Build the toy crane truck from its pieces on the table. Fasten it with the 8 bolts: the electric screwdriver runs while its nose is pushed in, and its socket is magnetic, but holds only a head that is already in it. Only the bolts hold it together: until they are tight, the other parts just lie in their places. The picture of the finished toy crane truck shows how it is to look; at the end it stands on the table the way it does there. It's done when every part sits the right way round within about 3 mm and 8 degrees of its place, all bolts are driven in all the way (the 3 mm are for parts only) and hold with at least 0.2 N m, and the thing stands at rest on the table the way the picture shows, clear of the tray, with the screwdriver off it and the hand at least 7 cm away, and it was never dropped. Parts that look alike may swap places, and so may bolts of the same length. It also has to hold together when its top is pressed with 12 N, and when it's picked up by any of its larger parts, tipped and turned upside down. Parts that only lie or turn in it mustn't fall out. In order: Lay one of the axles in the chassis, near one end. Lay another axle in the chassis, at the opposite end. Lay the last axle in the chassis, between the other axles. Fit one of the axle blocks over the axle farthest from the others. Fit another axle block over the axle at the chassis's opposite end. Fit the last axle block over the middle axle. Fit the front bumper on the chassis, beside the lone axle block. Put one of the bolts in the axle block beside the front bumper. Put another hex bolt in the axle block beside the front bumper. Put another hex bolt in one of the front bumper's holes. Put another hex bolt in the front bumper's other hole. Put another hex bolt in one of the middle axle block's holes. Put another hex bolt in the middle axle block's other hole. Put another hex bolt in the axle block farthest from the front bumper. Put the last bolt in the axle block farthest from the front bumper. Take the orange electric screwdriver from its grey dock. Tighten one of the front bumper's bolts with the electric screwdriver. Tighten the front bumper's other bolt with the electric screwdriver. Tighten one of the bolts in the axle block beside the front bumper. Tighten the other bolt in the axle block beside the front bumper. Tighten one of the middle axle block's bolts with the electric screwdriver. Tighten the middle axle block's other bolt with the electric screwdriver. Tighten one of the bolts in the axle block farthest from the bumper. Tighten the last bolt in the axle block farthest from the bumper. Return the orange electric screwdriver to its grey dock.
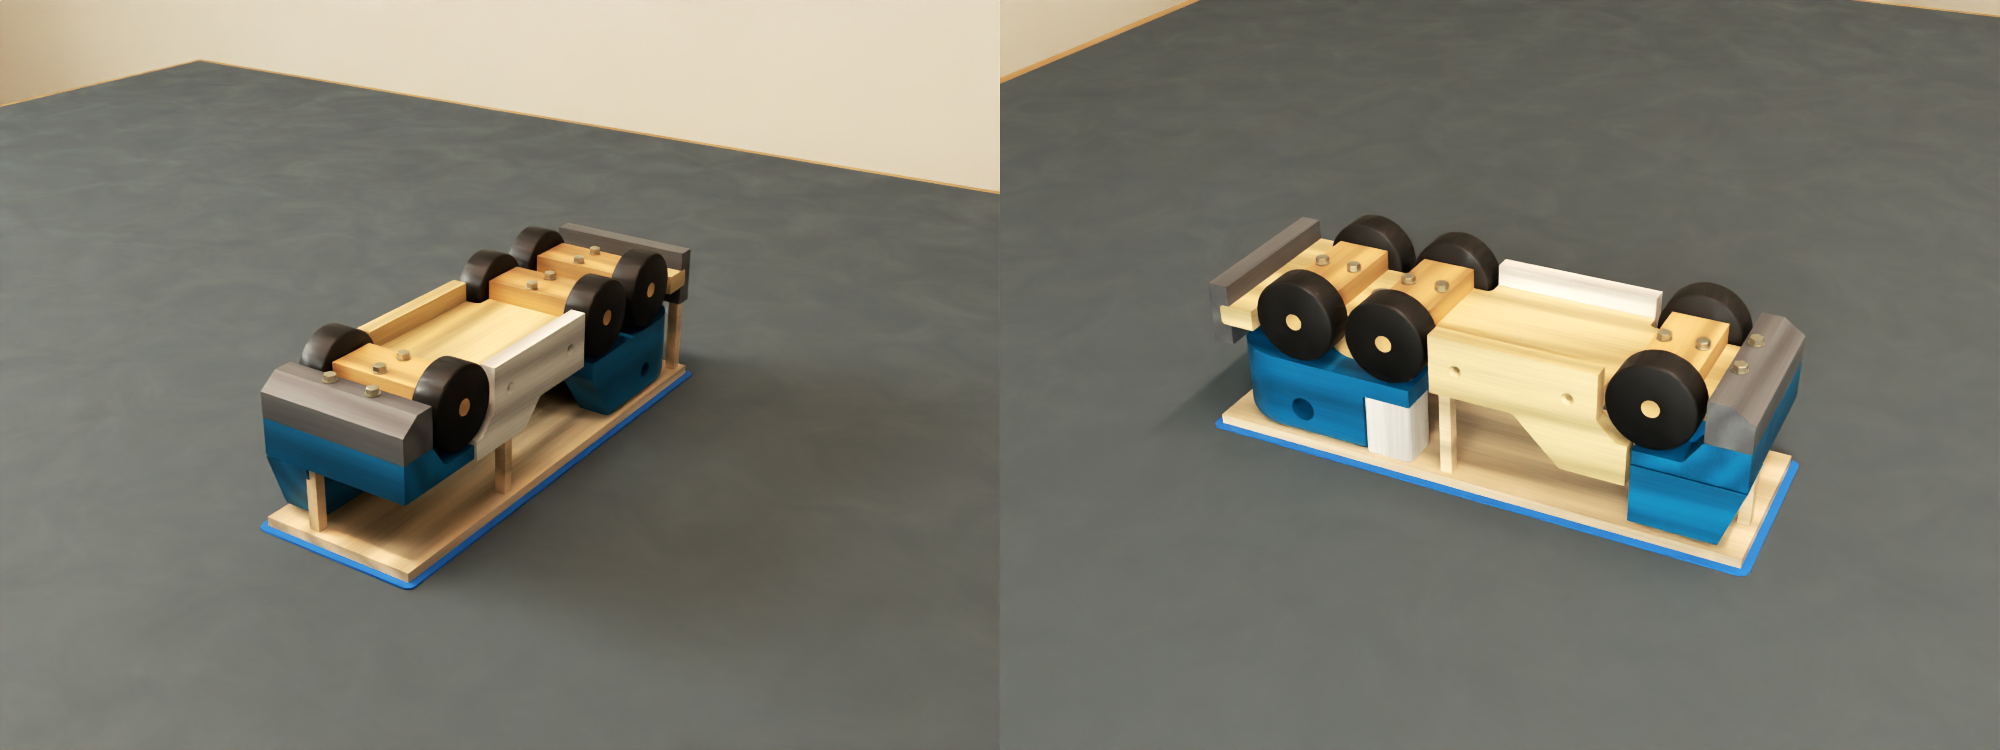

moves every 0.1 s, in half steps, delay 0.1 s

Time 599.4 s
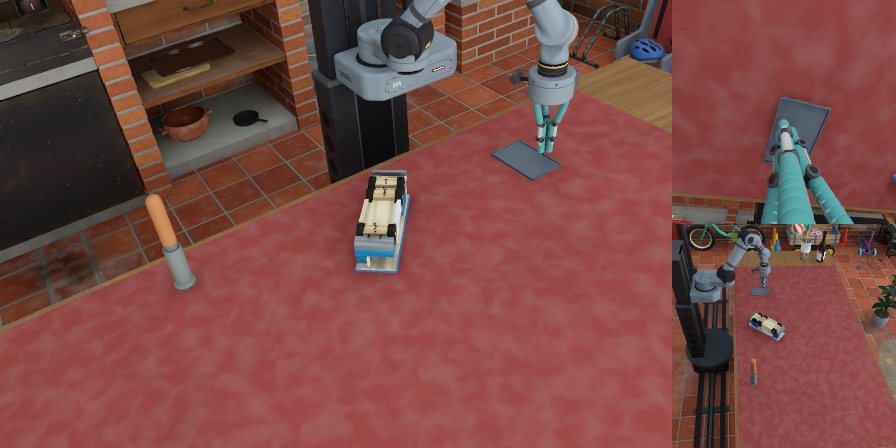C539 R602717568500600500490500400006e567599586

R449468449500574500500
R447466451500578502500
R447466453500578502500
R447466453500578500500
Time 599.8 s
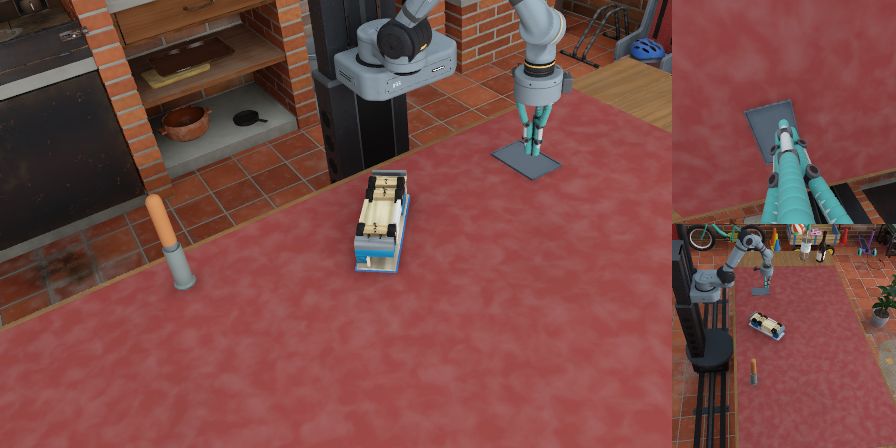C539 R591710558500600500440500420006e557595583

R449468453500576500500
R449472453500576502500
R451474453500576502500
R449476457498576500500
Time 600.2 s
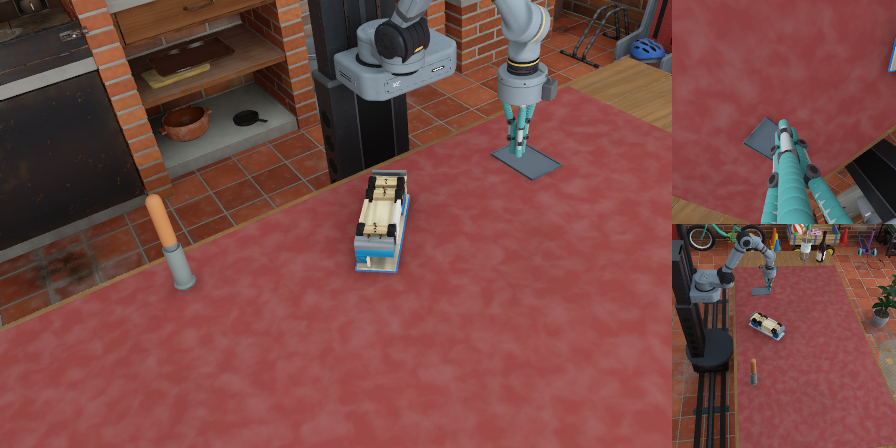C539 R579703547500600500406501467006e548592580

R445476463498578502500
R445478469500578502500
R445480471500576500500
R443482475500576500500
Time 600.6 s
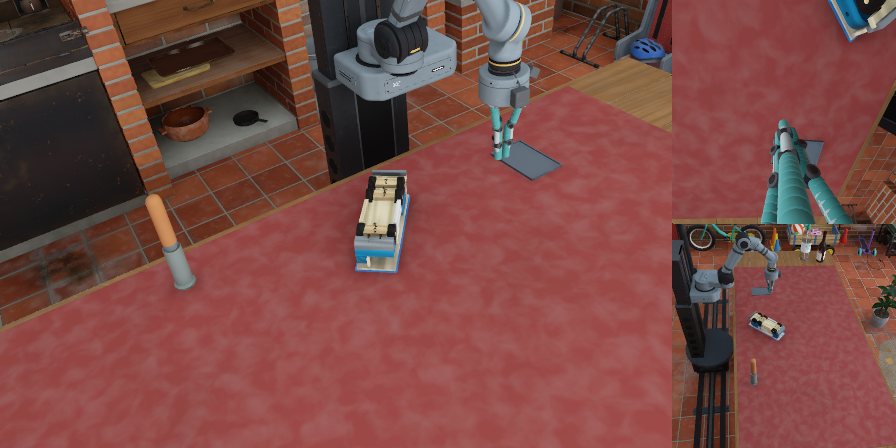C539 R568698539500600500403500526006e541590579

R444484481500578502500
R442488487500578502500
R440492489500576502500e466494505
R438494493500576502500
